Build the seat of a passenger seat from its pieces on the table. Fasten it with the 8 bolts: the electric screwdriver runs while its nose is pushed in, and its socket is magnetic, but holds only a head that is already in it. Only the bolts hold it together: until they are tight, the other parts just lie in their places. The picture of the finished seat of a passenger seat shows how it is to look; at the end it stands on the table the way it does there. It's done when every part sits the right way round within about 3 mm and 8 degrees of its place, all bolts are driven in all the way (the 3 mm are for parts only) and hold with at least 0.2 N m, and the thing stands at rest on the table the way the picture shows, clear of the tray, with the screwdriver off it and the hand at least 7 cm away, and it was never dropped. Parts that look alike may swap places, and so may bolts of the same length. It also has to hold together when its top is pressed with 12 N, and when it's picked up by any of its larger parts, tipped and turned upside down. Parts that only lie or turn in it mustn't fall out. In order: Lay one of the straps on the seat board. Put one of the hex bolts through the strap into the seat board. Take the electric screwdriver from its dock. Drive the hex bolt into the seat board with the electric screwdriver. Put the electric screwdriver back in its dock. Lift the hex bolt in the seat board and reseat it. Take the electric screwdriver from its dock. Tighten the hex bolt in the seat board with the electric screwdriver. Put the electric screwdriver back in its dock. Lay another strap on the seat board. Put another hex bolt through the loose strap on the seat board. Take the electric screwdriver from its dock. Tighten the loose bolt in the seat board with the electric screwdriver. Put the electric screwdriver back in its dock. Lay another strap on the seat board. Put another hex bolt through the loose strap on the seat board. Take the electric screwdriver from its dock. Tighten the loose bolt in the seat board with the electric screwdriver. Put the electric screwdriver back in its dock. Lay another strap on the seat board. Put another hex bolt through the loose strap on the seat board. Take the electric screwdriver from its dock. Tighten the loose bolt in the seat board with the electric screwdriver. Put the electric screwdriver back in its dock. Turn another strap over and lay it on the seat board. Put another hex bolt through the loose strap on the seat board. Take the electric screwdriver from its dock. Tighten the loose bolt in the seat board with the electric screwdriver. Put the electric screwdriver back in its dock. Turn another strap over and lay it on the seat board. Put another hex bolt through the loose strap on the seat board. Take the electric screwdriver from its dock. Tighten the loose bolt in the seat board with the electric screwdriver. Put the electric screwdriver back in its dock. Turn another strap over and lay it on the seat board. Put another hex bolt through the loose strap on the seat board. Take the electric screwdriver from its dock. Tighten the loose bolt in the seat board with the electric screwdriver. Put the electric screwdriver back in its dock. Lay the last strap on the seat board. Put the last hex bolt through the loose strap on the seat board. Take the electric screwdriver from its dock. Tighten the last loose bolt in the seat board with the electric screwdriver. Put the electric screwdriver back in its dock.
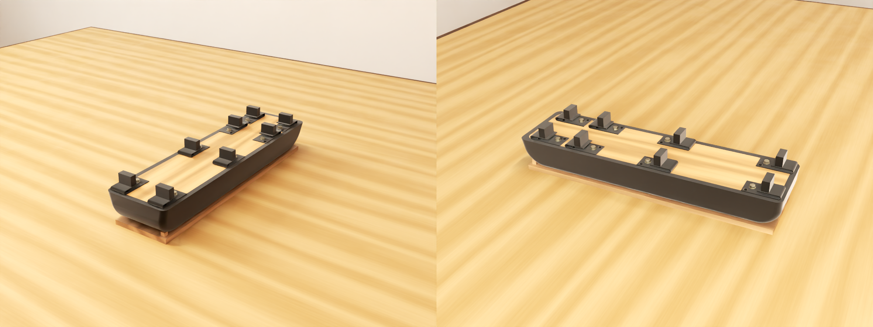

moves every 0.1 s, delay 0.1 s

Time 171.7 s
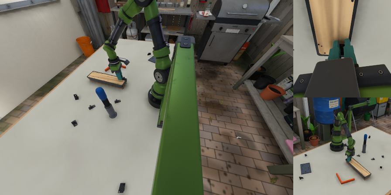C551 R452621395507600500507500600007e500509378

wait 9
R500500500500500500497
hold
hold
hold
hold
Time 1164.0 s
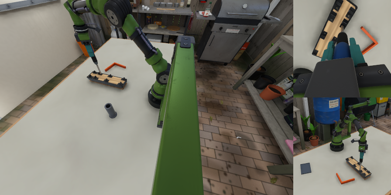C551 R410581408495600499462499592035e476518364

R500502500
R500502500
hold
hold
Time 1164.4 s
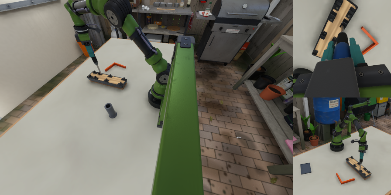C551 R410582408496600498462500592035e476519364

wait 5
R500502500
R500503500
R500504501
R500505501
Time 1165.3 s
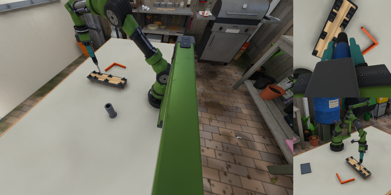C551 R410582408495600498462500592035e476519364

R500505501
R500505501
R499505501
hold
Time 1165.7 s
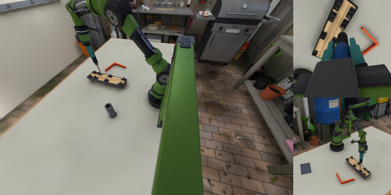C551 R410583408495600498462500592035e476519364

R500505500
hold
R500505501
hold
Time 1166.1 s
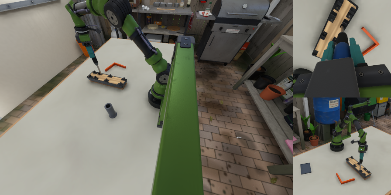C551 R410583408496600498462501592035e476519364

R500505501
R500505500
hold
hold
hold
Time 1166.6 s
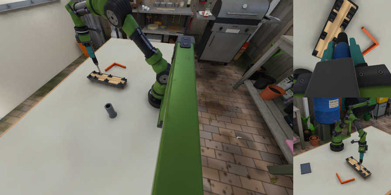C551 R411583408495600498462500592035e476519364

hold
R500506501
R499506501
hold
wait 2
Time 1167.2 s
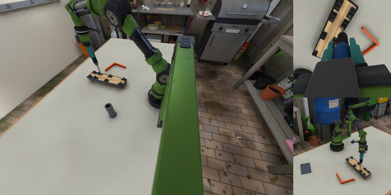C551 R410583408496600498462501592035e476519364

R499507502
hold
R500508501
hold
hold
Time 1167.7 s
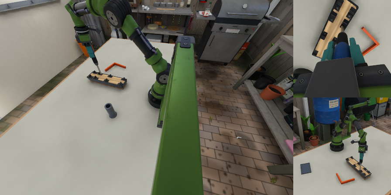C551 R410583408496600497462501592035e476519364

hold
hold
R500508502
hold
hold
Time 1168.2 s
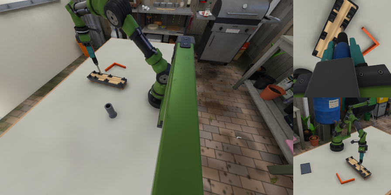C551 R410583408496600497462501592035e476519364

hold
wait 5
R500508500503500501500
R501508496505500501500
R501507493507500502500
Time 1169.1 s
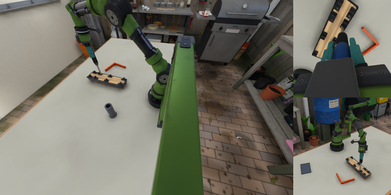C551 R411583407495600499462500593035e476519364

R502507490509499502500
R503508489510499503500
R504508489510500503500
R503508489509500503500
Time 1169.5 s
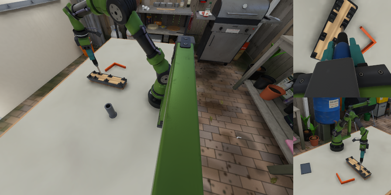C551 R412583403492599511462487591035e481514357

R503509489509500502500
R503509490509500502500
R503507490508500502500
R502506493505500502500
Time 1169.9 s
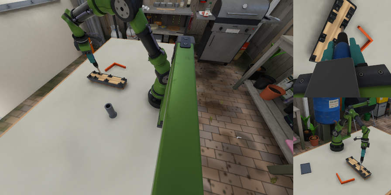C551 R413585398489596524462473589035e486511351

R501505497
hold
hold
hold
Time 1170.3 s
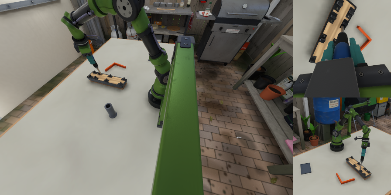C551 R413585396488595528462470587035e488510349

hold
hold
hold
R500503501
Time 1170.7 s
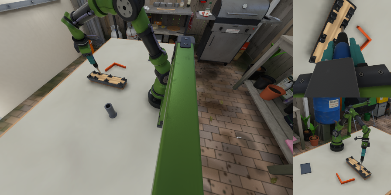C551 R413585396488595528462470588035e488510349

R500503503497500500500
R499502506495500499500
R498502508494500498500
R497502508493501498500
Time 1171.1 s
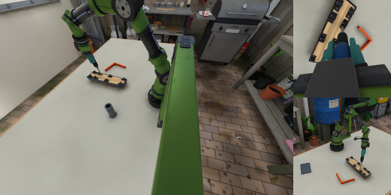C551 R413584398489597523462474589035e487511350

R497501509493501499500
R497501510493500499500
R497502509493500498500
R497502509493500499500
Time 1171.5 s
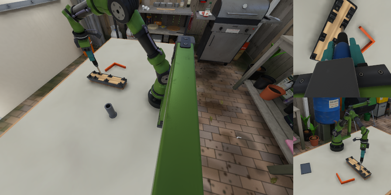C551 R412584402492599513462485591035e483513355

R498503509494500499500
R498503508494500499500e489508509
R498503508493500499500
R497503508494500499500
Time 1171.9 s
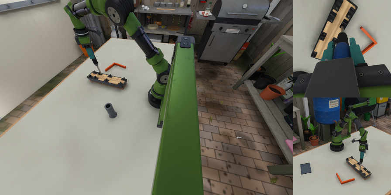C551 R411583406494600502462496592035e477517361

R498503505496500499500
hold
hold
R500504500
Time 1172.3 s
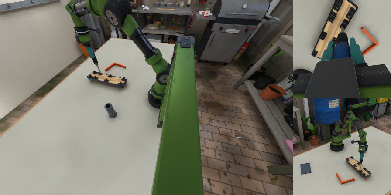C551 R410583408495600499462499592035e476519363

hold
hold
hold
hold
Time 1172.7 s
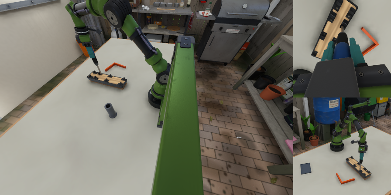C551 R410583408495600499462499592035e476519363

R500504500
hold
hold
R499504500
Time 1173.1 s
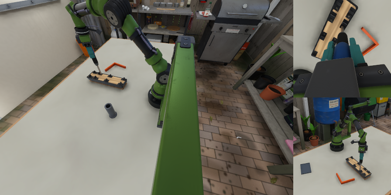C551 R410584408495600499462499592035e476519363

hold
hold
hold
hold
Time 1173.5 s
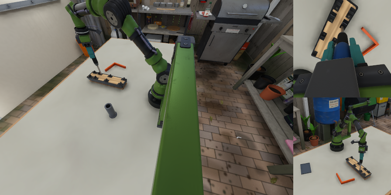C551 R410584408495600499462500592035e476519363

hold
R500504500
hold
R499504500
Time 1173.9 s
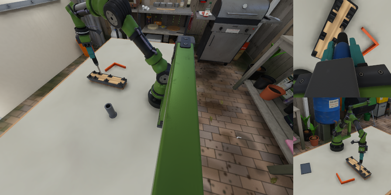C551 R410584408495600498461500592035e476519363

hold
R499504499
hold
hold
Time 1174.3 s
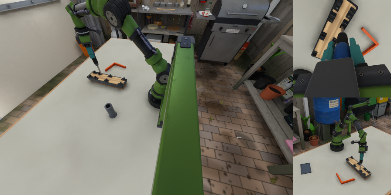C551 R410584408496600499462499592035e475519363

R500504500
hold
hold
hold
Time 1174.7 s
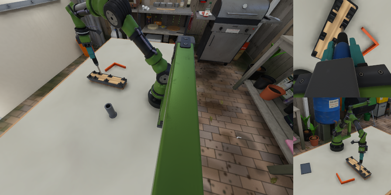C551 R410584408495600499462499592035e476519363

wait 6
R499503500
R499500500
R501499497502500501500
R503500493504500503500
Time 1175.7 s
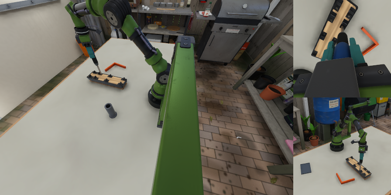C551 R410583408495600499462499592035e476519363

R505501490506500504500
R506501488507500504500
R507502487507500505500
R507502487507500505500
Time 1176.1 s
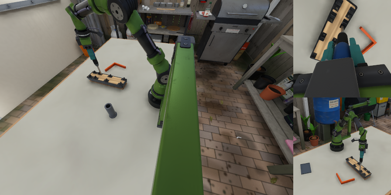C551 R413583404489599510462487592035e482514358

R507502487507499504500
R507503488507499504500
R507503488507500504500
R507503487507500504500
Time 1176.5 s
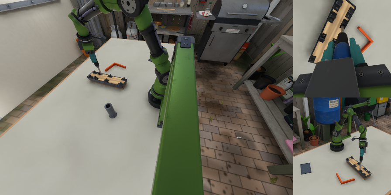C551 R416584398482596523463472589035e491509352

R507503488506500504500
R506503490505500503500
R505502492504500502500
R503500495501500501500
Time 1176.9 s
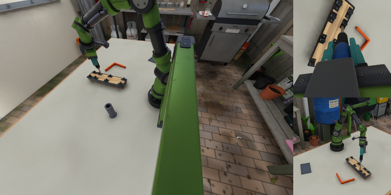C551 R418586394476591534465459584035e499506349

R501497498
R501494499
R502490497
R503485493
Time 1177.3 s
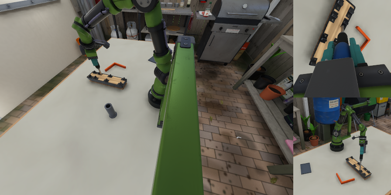C551 R419584392476591534466459585035e502505349

R504484489
R506486485498500499500
R509488478497500498500
R512487469496500497500
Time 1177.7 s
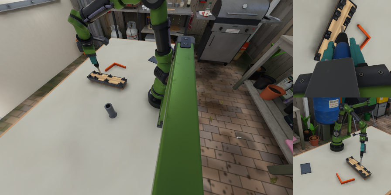C551 R421579387477592532465461585035e506504350

R514487464494500497500
R515486461493500497500
R516486460494500496500
R518487460494500496500
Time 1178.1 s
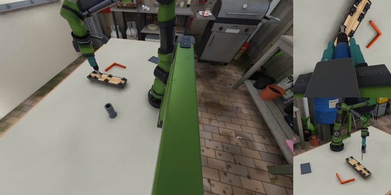C551 R427573371481595524464470588035e513502353

R518489461494500497500
R517490463494500497500
R516491465494500497500
R515492466494500497500
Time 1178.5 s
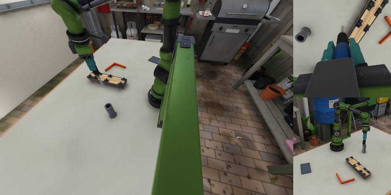C551 R435569355485598516463480591035e519501356

R515493467495500497500
R514494466495500497500
R513495466494500497500
R514495466494500497500
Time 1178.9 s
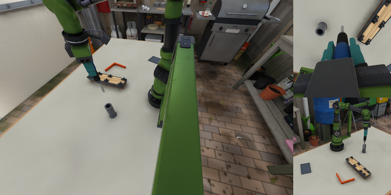C551 R442566338490599506462490592035e521501357

R514495468495500497500
R512498470496500497500
R509505476496500498500
R507514485497500498500
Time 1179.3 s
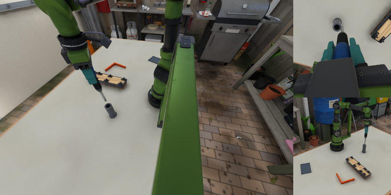C551 R446565326494600500462497592035e521501356

R505521492
R502527497
R501530499
R501531501
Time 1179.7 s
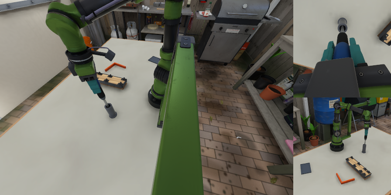C551 R448576323495600498462500592035e520501355

R500528501
R500524501
R500519501
R500514501
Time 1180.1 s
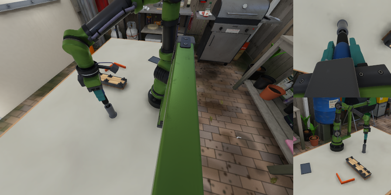C551 R448589323495600498462500592035e517502352

R500510500
R501508499
R501505499
hold
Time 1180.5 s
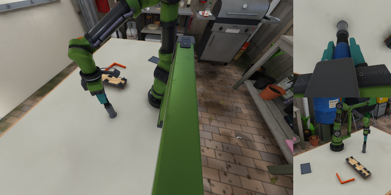C551 R448593323495600499462499592035e516502351

hold
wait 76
R500499500499500500529
R500500500
hold
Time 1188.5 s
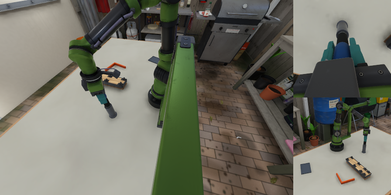C551 R448593323495600499462499592035e516502350

hold
hold
hold
hold
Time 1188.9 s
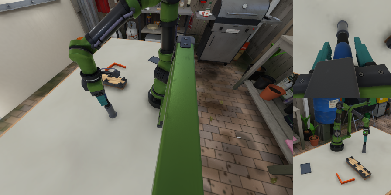C551 R448593323495600498462500592062e516502351

R502499501
R506496503
R511492505
R514488508500501500500
